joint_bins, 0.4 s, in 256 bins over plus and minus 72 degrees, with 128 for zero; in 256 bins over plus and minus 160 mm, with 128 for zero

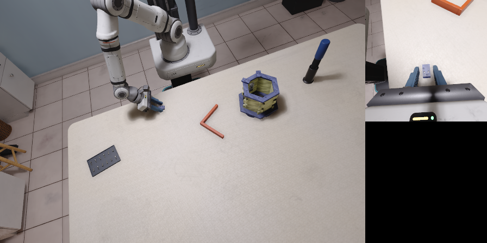R joints 47 35 128 40 50 -162, 357 -159 16, 10 60 -79, 99 -16 0, 35. Torso joints 419. Base. Camera 1062 -42 937, -53 -2 -85, 23 96 -17

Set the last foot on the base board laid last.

128 128 128 128 128 128 26 128 128 128 128
